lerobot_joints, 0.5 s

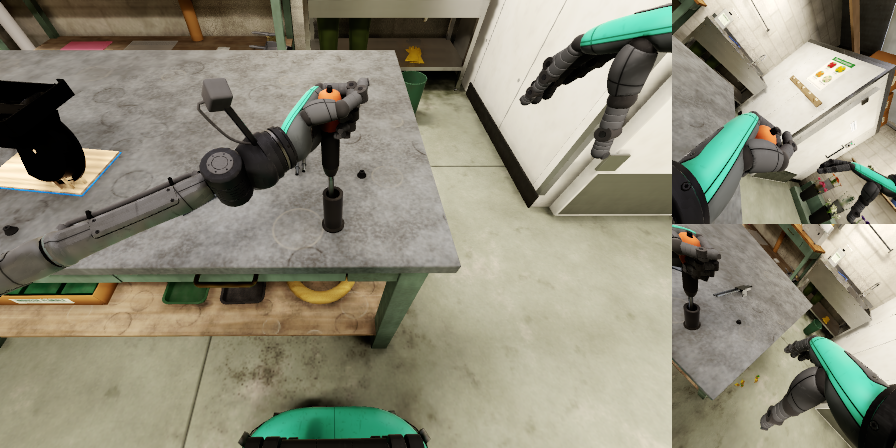R joints 53 75 -17 123 79 -85 23, 469 -290 282, 0 0 -100, 97 26 0, 96, tips 15 -12 123, 21 106 124, 4 106 125, -13 107 122, -28 104 102. L joints 59 44 -66 113 137 9 14, 523 -62 274, 0 -100 10, -100 -1 -7, 0, tips 35 -64 103, 20 -37 72, 5 -36 72, -10 -32 67, -21 -32 62. Torso joints 204. Base. Camera 156 -1 484, 60 -1 -80, -1 -100 0
{"right_j1.pos": 53.3, "right_j2.pos": 74.6, "right_j3.pos": -17.0, "right_j4.pos": 122.5, "right_j5.pos": 79.4, "right_j6.pos": -85.2, "right_j7.pos": 23.4, "right_grip.pos": 100, "right_thumb_x.pos": 15.0, "right_thumb_y.pos": -12.0, "right_thumb_z.pos": 123.1, "right_index_x.pos": 21.1, "right_index_y.pos": 105.7, "right_index_z.pos": 124.2, "right_middle_x.pos": 4.0, "right_middle_y.pos": 106.3, "right_middle_z.pos": 125.3, "right_ring_x.pos": -12.5, "right_ring_y.pos": 106.8, "right_ring_z.pos": 121.6, "right_little_x.pos": -28.2, "right_little_y.pos": 104.4, "right_little_z.pos": 102.2, "left_j1.pos": 59.3, "left_j2.pos": 44.3, "left_j3.pos": -66.1, "left_j4.pos": 113.1, "left_j5.pos": 136.7, "left_j6.pos": 8.9, "left_j7.pos": 14.3, "left_grip.pos": 0, "left_thumb_x.pos": 34.9, "left_thumb_y.pos": -63.5, "left_thumb_z.pos": 102.9, "left_index_x.pos": 19.6, "left_index_y.pos": -36.7, "left_index_z.pos": 72.5, "left_middle_x.pos": 5.5, "left_middle_y.pos": -36.2, "left_middle_z.pos": 71.6, "left_ring_x.pos": -9.5, "left_ring_y.pos": -32.1, "left_ring_z.pos": 66.9, "left_little_x.pos": -21.2, "left_little_y.pos": -31.6, "left_little_z.pos": 62.1, "t1.pos": 204.4, "forward.pos": 0.0, "left.pos": 0.0, "turn_left.pos": 0.0}

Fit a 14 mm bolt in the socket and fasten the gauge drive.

{"right_j1.pos": 53.3, "right_j2.pos": 74.6, "right_j3.pos": -17.0, "right_j4.pos": 122.6, "right_j5.pos": 79.4, "right_j6.pos": -85.2, "right_j7.pos": 23.5, "right_grip.pos": 100, "right_thumb_x.pos": 14.9, "right_thumb_y.pos": -11.9, "right_thumb_z.pos": 123.1, "right_index_x.pos": 21.1, "right_index_y.pos": 105.6, "right_index_z.pos": 124.3, "right_middle_x.pos": 3.9, "right_middle_y.pos": 106.2, "right_middle_z.pos": 125.3, "right_ring_x.pos": -12.6, "right_ring_y.pos": 106.7, "right_ring_z.pos": 121.6, "right_little_x.pos": -28.2, "right_little_y.pos": 104.3, "right_little_z.pos": 102.2, "left_j1.pos": 76.4, "left_j2.pos": 48.1, "left_j3.pos": -76.2, "left_j4.pos": 116.4, "left_j5.pos": 149.0, "left_j6.pos": 13.3, "left_j7.pos": 14.0, "left_grip.pos": 0, "left_thumb_x.pos": 33.0, "left_thumb_y.pos": -75.5, "left_thumb_z.pos": 95.1, "left_index_x.pos": 19.6, "left_index_y.pos": -43.7, "left_index_z.pos": 54.4, "left_middle_x.pos": 5.6, "left_middle_y.pos": -44.1, "left_middle_z.pos": 52.9, "left_ring_x.pos": -8.6, "left_ring_y.pos": -40.3, "left_ring_z.pos": 49.7, "left_little_x.pos": -21.5, "left_little_y.pos": -41.1, "left_little_z.pos": 46.8, "t1.pos": 204.4, "forward.pos": 0.0, "left.pos": -0.1, "turn_left.pos": 0.0}
